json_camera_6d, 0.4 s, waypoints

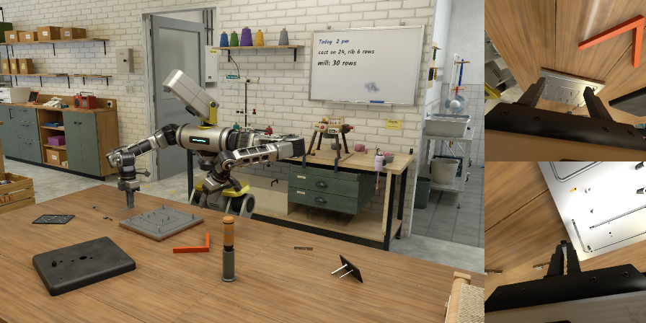R -495 193 1715, 0 97 24, 68 17 -71, 7. L -134 161 1552, -37 79 49, -60 20 -77, 74. Base. Camera 666, 0 -97 -24
{"right": {"position": [-0.495, 0.193, 1.715], "rotation": [0.733, -0.164, 0.661, 0.681, 0.173, -0.712], "gripper": 0.007}, "left": {"position": [-0.134, 0.161, 1.552], "rotation": [0.707, 0.581, -0.403, -0.603, 0.196, -0.773], "gripper": 0.074}, "base": [0.000, 0.000, 0.000]}

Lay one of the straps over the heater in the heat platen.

{"right": {"position": [-0.430, 0.208, 1.660], "rotation": [0.628, -0.186, 0.756, 0.778, 0.143, -0.612], "gripper": 0.000}, "left": {"position": [-0.134, 0.161, 1.552], "rotation": [0.706, 0.582, -0.403, -0.602, 0.194, -0.775], "gripper": 0.074}, "base": [0.000, 0.000, 0.000]}
